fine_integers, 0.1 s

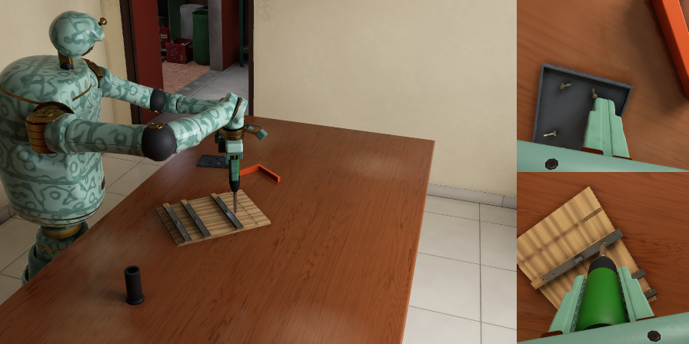R 577 -146 186, 1 0 -100, 0 -100 0, 34. L 575 287 22, 0 0 -100, -20 -98 0, 0. Base. Camera 504 -1623 937, 9 89 -45, 100 -10 1
57749,-14585,18646,-31394,-58,-178,3411,57459,28704,2202,31237,-3202,32,0,0,0,0

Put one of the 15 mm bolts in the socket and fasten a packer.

57741,-14570,18756,-31414,-53,-170,0,57537,29106,2136,31234,-3206,60,0,0,3,3
